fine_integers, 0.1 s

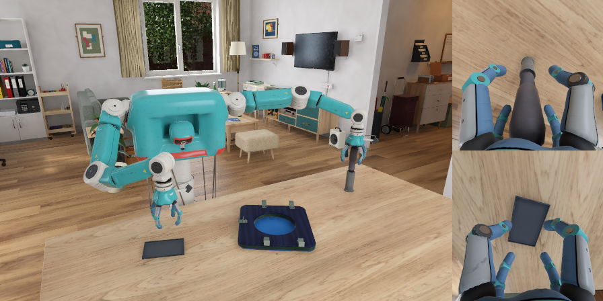R 455 -129 120, 0 0 -100, 77 -64 0, 69, tips 0 -42 123, 42 0 123, 0 41 123, -41 0 123. L 273 805 172, -2 0 -100, 100 -8 -2, 89, tips 0 51 123, 51 0 123, 0 -51 123, -51 0 123. Base. Camera 1447 -210 703, -91 28 -32, 30 95 -2
45536,-12896,11994,28439,13251,-35,6932,0,-4156,12324,4186,0,12282,0,4116,12306,-4127,0,12322,27255,80458,17171,-23075,-21208,232,8917,0,5141,12325,5149,0,12298,0,-5116,12312,-5112,0,12314,0,0,0

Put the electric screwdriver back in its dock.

45538,-12906,12005,28440,13251,-35,6979,0,-4122,12306,4197,0,12275,0,4144,12306,-4145,0,12313,27244,80406,19996,-23076,-21199,260,8962,0,5161,12298,5162,0,12279,0,-5201,12291,-5182,0,12293,1,1,-1
